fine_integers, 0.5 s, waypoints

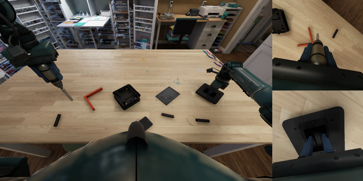R 536 -502 780, 0 0 -100, 63 -78 0, 26. L 391 319 1038, -1 -1 -100, -34 94 -1, 33. Base. Head 0 48. Camera 108 0 1280, 67 0 -74, 0 -100 0
53638,-50198,78007,29615,10468,-7,2600,39131,31909,103848,5398,-30875,103,3268,0,0,0,17,8391

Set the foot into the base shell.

53621,-50114,77881,29561,10606,13,184,39091,31886,103956,5503,-30962,-1,0,-27,25,2,27,8389
